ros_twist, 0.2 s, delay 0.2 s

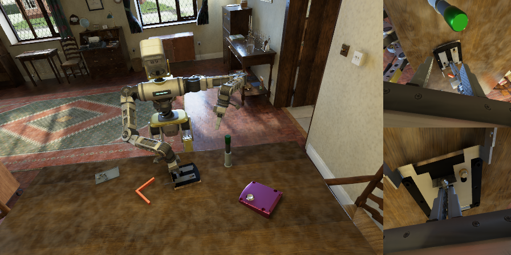R 476 28 63, -12 22 -97, -99 -14 9, 5. L 395 294 283, 25 -33 -91, 89 -28 35, 52. Base. Camera 1391 94 987, -82 4 -57, 13 99 -11

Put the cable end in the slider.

right_twist: {linear: {x: 0.001, y: -0.002, z: -0.009}, angular: {x: 0.00, y: 0.00, z: 0.00}}
right_gripper: {position: 0.000}
left_twist: {linear: {x: 0.000, y: 0.000, z: 0.000}, angular: {x: 0.00, y: 0.00, z: 0.00}}
left_gripper: {position: 0.052}
cmd_vel: {linear: {x: 0.000, y: 0.000}, angular: {z: 0.00}}
